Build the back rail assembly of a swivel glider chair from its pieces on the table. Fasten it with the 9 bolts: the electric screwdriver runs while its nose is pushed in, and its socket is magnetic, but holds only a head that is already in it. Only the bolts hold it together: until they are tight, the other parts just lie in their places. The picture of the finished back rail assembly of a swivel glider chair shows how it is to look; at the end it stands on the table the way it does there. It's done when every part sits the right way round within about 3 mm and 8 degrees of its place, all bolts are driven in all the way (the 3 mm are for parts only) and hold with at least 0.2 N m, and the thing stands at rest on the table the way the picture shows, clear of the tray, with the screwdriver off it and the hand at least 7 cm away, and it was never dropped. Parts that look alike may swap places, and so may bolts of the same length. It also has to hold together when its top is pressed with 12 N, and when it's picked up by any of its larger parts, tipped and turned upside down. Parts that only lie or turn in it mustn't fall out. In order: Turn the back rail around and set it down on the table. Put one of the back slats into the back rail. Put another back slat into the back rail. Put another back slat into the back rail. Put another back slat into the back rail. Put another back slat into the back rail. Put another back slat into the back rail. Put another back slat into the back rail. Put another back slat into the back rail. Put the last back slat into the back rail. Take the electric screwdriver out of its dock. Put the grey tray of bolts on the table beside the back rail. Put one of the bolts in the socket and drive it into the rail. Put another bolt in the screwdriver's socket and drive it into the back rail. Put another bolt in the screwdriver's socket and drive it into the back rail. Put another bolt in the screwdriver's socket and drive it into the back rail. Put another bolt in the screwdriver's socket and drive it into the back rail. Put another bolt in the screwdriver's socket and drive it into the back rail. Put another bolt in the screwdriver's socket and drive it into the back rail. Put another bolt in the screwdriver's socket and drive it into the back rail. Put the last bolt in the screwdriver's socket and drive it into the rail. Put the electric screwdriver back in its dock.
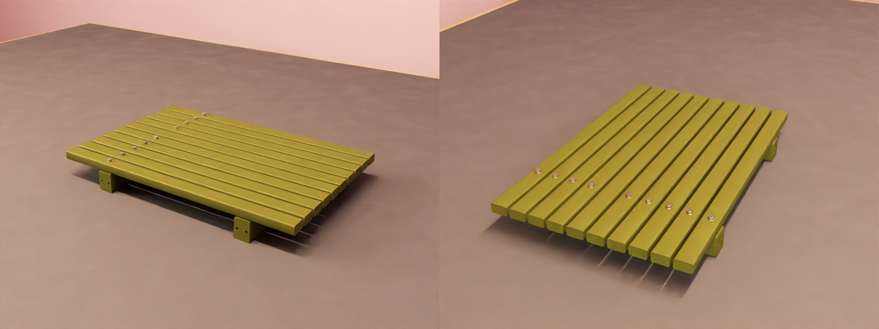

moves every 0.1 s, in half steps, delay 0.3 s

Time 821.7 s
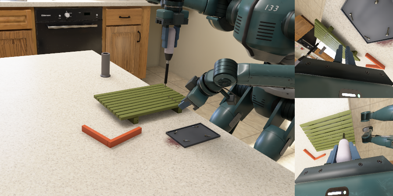C523 R527567531499600499584501555033e512525602 L538601479463575554456538418010e633553435

L517514450467462461500
L515516453466462465500e458462515
L515518456468464469500
L512524466475472477500
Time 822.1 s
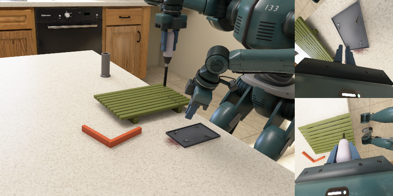C523 R527570533500600499584501555033e512528606 L542605468481594527493526404010e626543435

L507532475481480485500
L504528485489490491500
L504522495
L502512501
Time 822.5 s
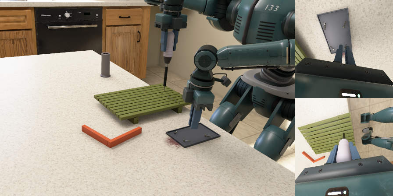C523 R527570533500600499584501555033e512528606 L545610459498600503520504402010e618538438

hold
hold
hold
hold
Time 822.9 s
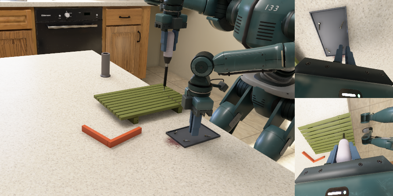C523 R527570533500600499584501555033e512528606 L546614458500600500523500403010e616539440

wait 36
R498500499
R495502496
R494504495
R492504494
R494504495
R497504498
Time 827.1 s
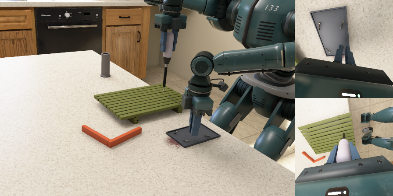C523 R526571532500600499584501555033e512528606 L546614458500600500523500403010e616539440

R500504497
R498504499
R500506500
R500506500
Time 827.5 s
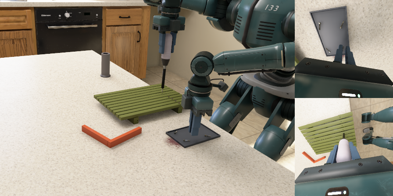C523 R525572531500600499584501555033e512528605 L546614458500600500523500403010e616539440

R500498500
hold
hold
hold
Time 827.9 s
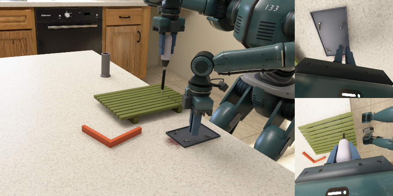C523 R525573531499600499584501555033e512529605 L546614458500600500523500403010e616539440

hold
hold
hold
hold
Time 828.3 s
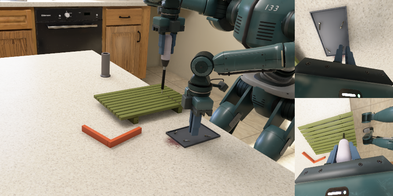C523 R525573531500600499584501555033e512529605 L546614458500600500523500403010e616539440

hold
hold
hold
hold
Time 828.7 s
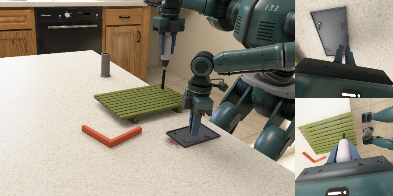C523 R525573531500600499584501555033e512529605 L546614458500600500523500403010e616539440

hold
hold
hold
hold
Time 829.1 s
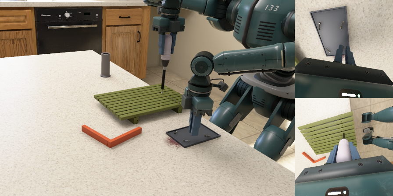C523 R525573531500600499584501555033e512529605 L546614458500600500523500403010e616539440

hold
hold
hold
hold
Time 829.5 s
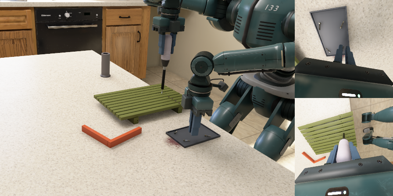C523 R525573531500600499584501555033e512529605 L546614458500600500523500403010e616539440

hold
R500500503
hold
R498500503
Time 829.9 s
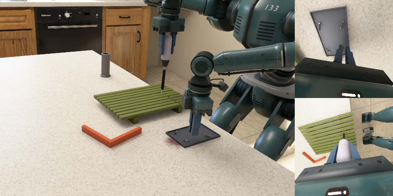C523 R525573531500600499584501555033e512529605 L546614458500600500523500403010e616539440

R498500503
hold
R500500500
R501500498
